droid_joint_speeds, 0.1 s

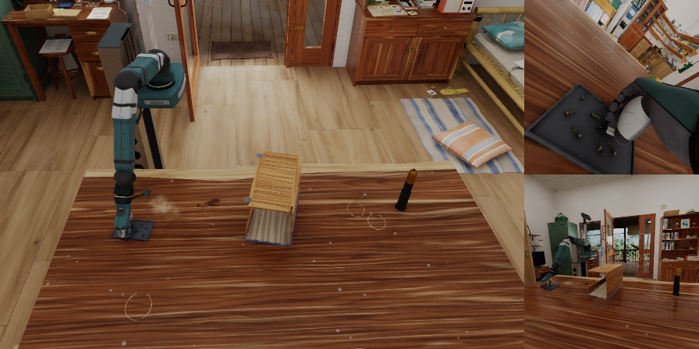R joints 95 69 79 -11 3, 15 -685 2, 2 -11 -99, -13 -99 11, 0, tips 17 38 106, 18 56 108, 6 44 74. Torso joints 666. Base. Camera 535 -1672 1282, 0 73 -69, 100 0 1

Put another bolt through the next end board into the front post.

[0.00, 0.00, 0.00, 0.00, 0.00, 1.00, 0.000, 0.018, 0.000, 0.011, -0.010, -0.005, 0.000, 0.000, 0.000, 0.000, 0.000, 0.000, 0.00]
